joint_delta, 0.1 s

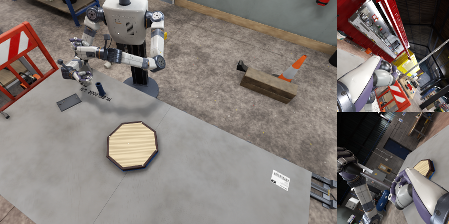R joints 27 25 -12 94 113 -53 32, 574 -97 281, -25 95 21, 97 25 1, 0, tips 18 40 106, 19 52 108, 7 45 62, -11 43 56, -22 42 51. L joints 68 8 -41 82 113 -44 42, 535 -154 479, -58 -81 6, -81 57 -14, 0, tips 36 -63 102, 20 -35 71, 6 -34 71, -9 -29 66, -21 -28 66. Torso joints 628. Base. Camera 1274 380 1048, -54 -1 -84, -9 99 5

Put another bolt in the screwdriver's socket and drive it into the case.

R484502499527472543517500t501504497i501496497m500500500r500500500l501499501 L503501499500499498501500t499498499i502492484m500489485r498488489l499488479 B500500500
